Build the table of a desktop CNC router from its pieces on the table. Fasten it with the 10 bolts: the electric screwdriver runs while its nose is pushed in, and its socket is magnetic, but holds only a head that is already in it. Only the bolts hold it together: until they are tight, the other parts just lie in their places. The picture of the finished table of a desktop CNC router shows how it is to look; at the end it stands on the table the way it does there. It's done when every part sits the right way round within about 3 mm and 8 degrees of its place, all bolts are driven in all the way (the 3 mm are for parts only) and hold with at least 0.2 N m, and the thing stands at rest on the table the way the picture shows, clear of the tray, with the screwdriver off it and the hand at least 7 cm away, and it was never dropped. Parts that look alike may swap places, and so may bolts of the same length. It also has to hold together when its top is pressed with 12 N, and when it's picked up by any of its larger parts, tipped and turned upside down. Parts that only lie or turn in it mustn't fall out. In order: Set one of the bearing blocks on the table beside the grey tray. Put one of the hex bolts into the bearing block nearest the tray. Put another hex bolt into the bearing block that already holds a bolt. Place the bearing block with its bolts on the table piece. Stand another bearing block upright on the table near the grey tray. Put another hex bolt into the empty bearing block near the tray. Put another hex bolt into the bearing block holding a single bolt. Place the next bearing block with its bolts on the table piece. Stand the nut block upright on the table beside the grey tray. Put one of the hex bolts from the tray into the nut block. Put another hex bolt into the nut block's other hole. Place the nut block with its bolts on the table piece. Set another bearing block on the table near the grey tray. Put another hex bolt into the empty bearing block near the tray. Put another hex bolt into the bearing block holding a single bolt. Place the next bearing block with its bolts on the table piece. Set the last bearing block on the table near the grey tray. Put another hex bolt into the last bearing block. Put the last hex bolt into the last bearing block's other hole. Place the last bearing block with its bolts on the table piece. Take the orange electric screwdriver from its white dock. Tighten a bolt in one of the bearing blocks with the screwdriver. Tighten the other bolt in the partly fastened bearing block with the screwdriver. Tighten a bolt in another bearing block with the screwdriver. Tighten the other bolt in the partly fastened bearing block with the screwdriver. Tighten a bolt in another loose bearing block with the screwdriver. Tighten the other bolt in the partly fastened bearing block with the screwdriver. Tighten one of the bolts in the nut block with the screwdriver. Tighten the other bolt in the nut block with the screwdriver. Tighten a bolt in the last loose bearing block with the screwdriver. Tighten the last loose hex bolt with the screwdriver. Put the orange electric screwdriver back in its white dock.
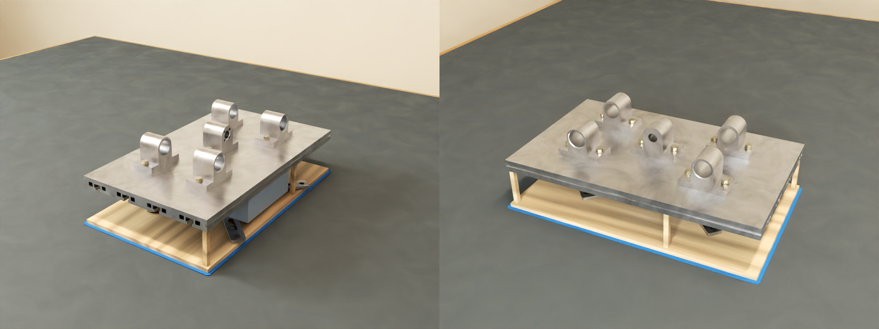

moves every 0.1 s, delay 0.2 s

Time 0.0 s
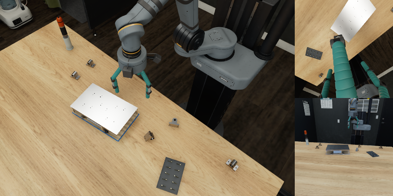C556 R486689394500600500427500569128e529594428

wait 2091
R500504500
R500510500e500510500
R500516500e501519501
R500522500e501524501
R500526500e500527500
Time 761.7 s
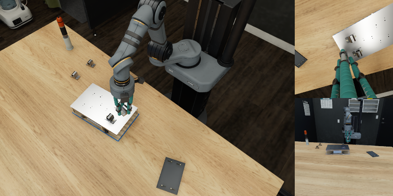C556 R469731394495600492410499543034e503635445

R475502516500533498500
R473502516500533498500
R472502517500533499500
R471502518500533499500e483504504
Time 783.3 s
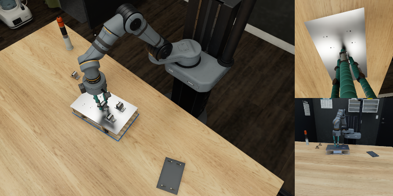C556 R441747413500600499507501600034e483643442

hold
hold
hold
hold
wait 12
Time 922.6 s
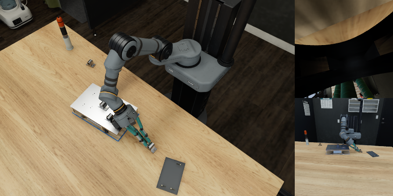C556 R497763366555570454533532589012e476659422

hold
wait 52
R500499500
R500498500
R500498500
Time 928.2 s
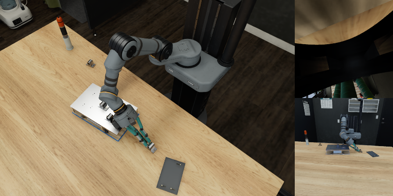C556 R497762366555570454533532589012e476659422

hold
hold
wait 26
R499500501501499499500
R499500501502498499500
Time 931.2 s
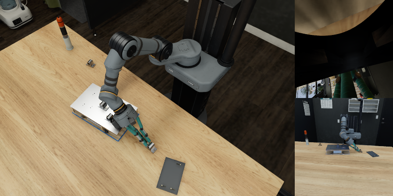C556 R497762366555570454533532589012e476659422

R499500500
hold
hold
hold
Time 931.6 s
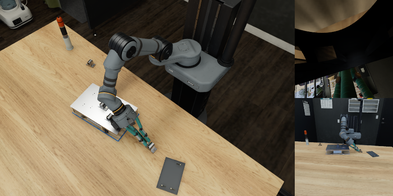C556 R496762367556570456532530590012e476660421

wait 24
R500500499500499498500
R500500499500498498500
hold
hold
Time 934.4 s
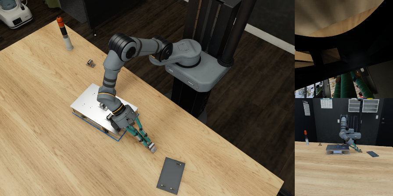C556 R496762366558569457531530590012e475661421

hold
hold
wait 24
R500502500
R500504500
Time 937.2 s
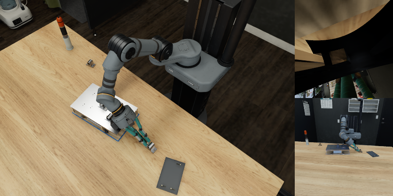C556 R496762366558569457531530590012e475661421

R500504499
R500503500
hold
hold
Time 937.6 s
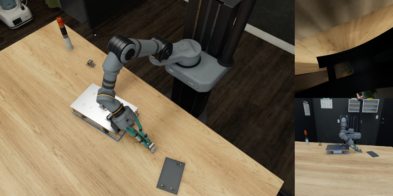C556 R496763366558569457531530590012e475662420

hold
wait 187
R500500500500500500505
R500499499
hold
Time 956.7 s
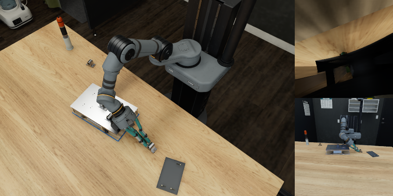C556 R496763366558569457531530590012e475662420

hold
R500499500
R500498501
R499496502
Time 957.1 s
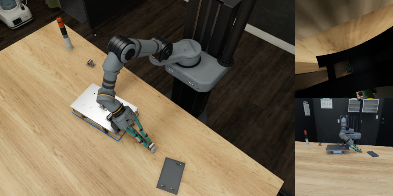C556 R496763366558569457531530590017e475662420

R497491502
R497484501501500501500
R505475497503498506500
R516470491506496512500
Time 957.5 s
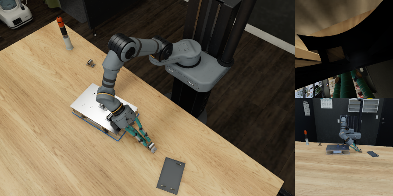C556 R496761367558569457531530590017e475660421

R527473482509494516500
R535480476511492519500
R537489473513492521500
R537495473513491521500
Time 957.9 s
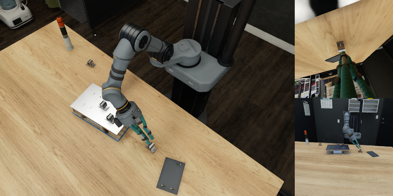C556 R503748362546583468520525595017e496645419

R536498473514491521500
R535501473515491521500
R534506473514491520500
R533513473514491519500
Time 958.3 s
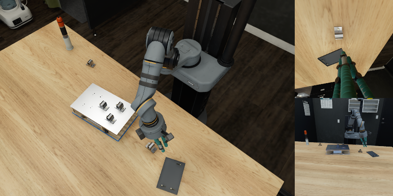C556 R519746350521598492501508600017e519644403

R528522478513492517500
R523530484511494514500
R513528491507496508500
R506521497503498504500
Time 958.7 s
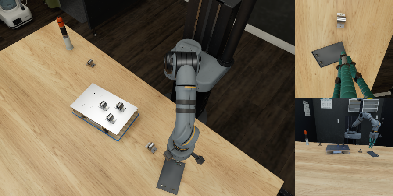C556 R532753340495599514490486598017e538657381

R501513500
R501507501
hold
hold
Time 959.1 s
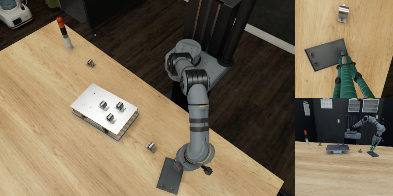C556 R534761338489598519488480597017e541662377

hold
hold
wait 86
R501502501500499500500
R501505502
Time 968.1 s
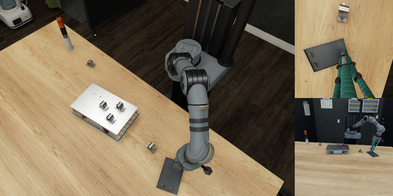C556 R534761338489598518488481597017e541662377

R500506502
R499506502
R499505501
R500503500500500500497
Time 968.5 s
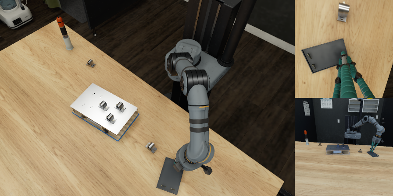C556 R535763339489598518487481597017e541663377

R501502500
hold
R501501500
R500501500500500500496
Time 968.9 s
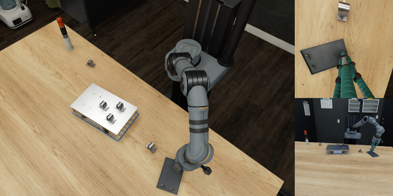C556 R535764339489598518487481597014e541663377

hold
hold
hold
hold
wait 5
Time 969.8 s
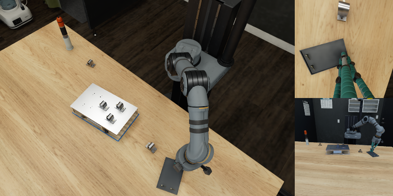C556 R535764339489598518487481597012e541663377

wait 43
R499499498
R498496494
R497496492
R497501494
R498504496
R500503498
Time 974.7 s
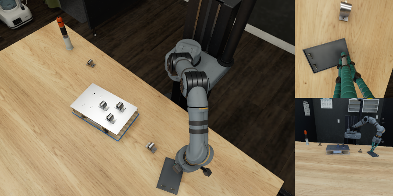C556 R534763337489598518487480597012e540665376

R500501499
hold
hold
hold
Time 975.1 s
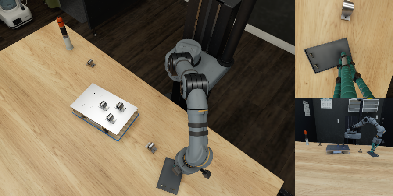C556 R533764336489598518487480597012e540665375

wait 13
R500500500500500500505
hold
hold
R500500500
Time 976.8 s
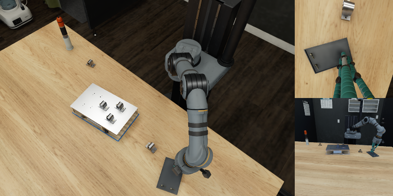C556 R533764336489598518487481597017e540665375

R499499501
R500498501
R501497500500500502500
R501495500501499507500
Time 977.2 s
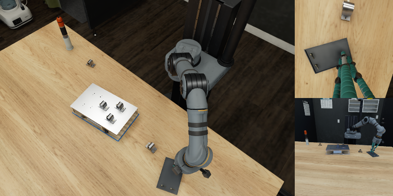C556 R533764336489598518487481597017e540665375

R502494500503499513500
R504495500504499521500
R504496499504499524500
R505497498502498523500
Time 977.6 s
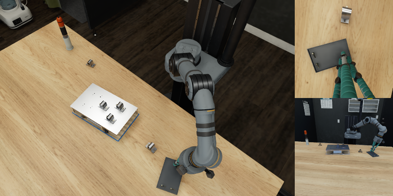C556 R534762336471593522490475596017e550667373

R503498499501498518500
R503500500500499511500
R501501499500500505500
R500501500
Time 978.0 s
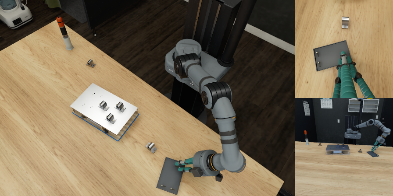C556 R536761336448582523496471596017e562673370

hold
hold
hold
hold
hold
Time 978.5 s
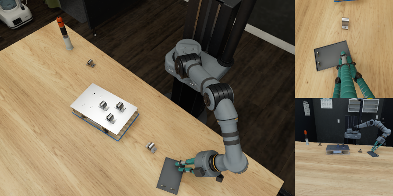C556 R536761336447581523496470595017e563674370

hold
hold
hold
hold
hold
hold
hold
R500500500500500501500
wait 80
R499501500500499500500
R498503500500498499500
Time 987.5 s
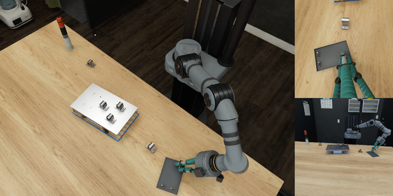C556 R536761336446581523496470595017e563674370

R497504500500498499500
R496504501500498500500
R498504500500498500500
R499504500500499500497
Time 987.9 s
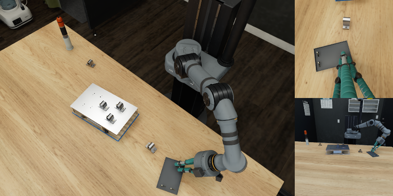C556 R535763336446581521493470595017e563674370

R500503500
R500503500
R501502500500500500507
R501502500500500500490
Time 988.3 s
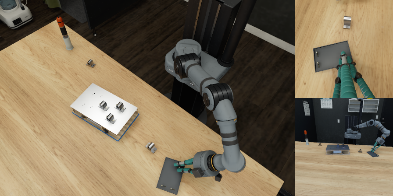C556 R534764336445581521493470595017e563674370

R500501500500500500496
hold
hold
hold
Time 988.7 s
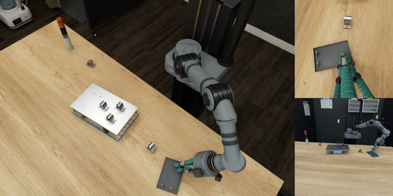C556 R534764336445581521493471595012e563674370

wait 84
R500499500
R500496500501499500500
R498491501503496499500
R496487503507491497500
R492488506513485495500
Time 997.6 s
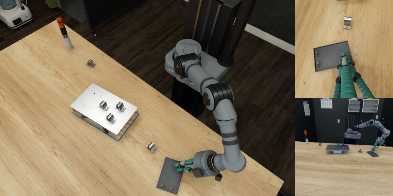C556 R534762336445581521490469594012e563673370

R490492508518479494500
R489495508520476493500
R490496507520476492500
R490498507520477492500
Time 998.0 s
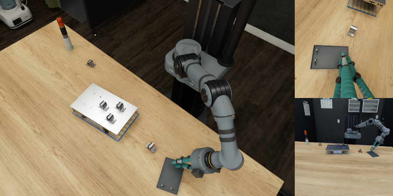C556 R530758339446581525460450577012e560670372

R491499507520477492500
R492499506520477492500
R492499506520477491500
R492500506519477490500
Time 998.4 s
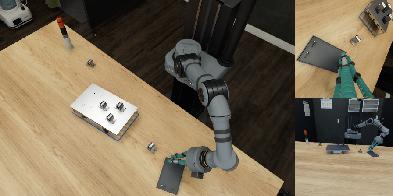C556 R526757342447580530432439541012e557670371

R492500506519477490500
R492500506519477490500
R493501506519477490500
R492501506520477489500
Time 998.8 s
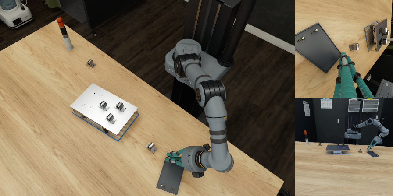C556 R523757345448579534416446496012e555670370

R491501506520477489500
R491501505519477488500
R492500505519477488500
R491500506519477488500
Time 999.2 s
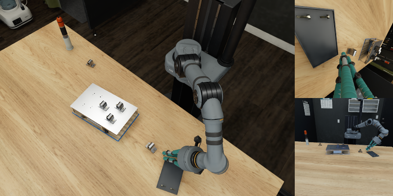C556 R519758347450577539417469453012e552671370

R491501506518477488500
R490500508518478487500
R490500509519478487500
R488500509519478487500
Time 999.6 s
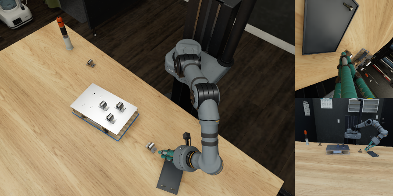C556 R515758350450576543436502423012e550672369

R488502508517479487500
R489506507513485490500
R492508505508491494500
R496507502
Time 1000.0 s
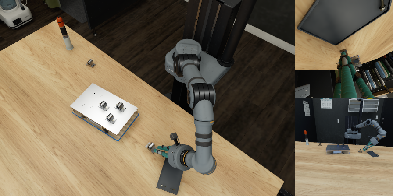C556 R510759354451574546464532412012e546673369

R499505501
R500502500500500500500
hold
hold
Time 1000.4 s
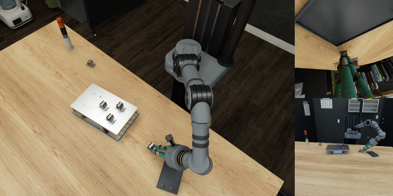C556 R509761355451574547468535412012e545674369

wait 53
R500500501501500501500
hold
R500500501501500501500
hold
